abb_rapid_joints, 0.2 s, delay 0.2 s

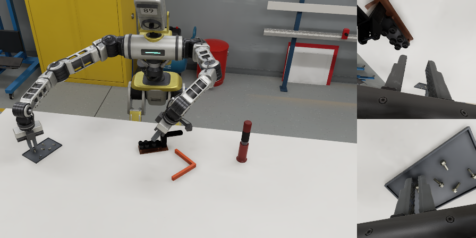R joints 73 51 -73 42 -99 84 134, 522 -511 22, 0 0 -100, -58 81 0, 8. L joints 97 14 -104 46 -47 82 95, 560 50 148, -19 -46 -87, 93 -37 0, 32. Torso joints 322. Base. Camera 1684 150 1055, -81 -1 -59, -3 100 2
T_ROB_R: MoveAbsJ [73.0,51.2,-73.4,42.3,-99.5,84.3,134.4], vmax, fine, tool0;
T_ROB_R: g_MoveTo 8.2;
T_ROB_L: MoveAbsJ [96.7,14.2,-103.9,46.1,-46.8,81.9,95.5], vmax, fine, tool0;
T_ROB_L: g_MoveTo 31.8;
Set_torso [322.1];
Set_base [0.0,0.0,0.0];

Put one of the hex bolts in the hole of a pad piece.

T_ROB_R: MoveAbsJ [73.3,53.7,-71.4,50.7,-94.8,88.5,121.5], vmax, fine, tool0;
T_ROB_R: g_MoveTo 0.1;
